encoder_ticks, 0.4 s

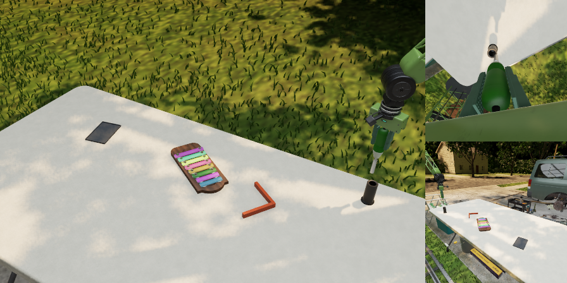R joints -5 49 96 -1 36 -51, 912 71 242, 0 -1 -100, 83 -56 0, 36. Torso joints 791. Base. Camera 1228 1351 1123, 16 -79 -59, -98 -20 1
1993,2603,3135,2039,2457,1472,36,791,0,0,2048

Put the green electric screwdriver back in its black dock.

1986,2625,3154,2039,2416,1480,20,791,0,0,2048
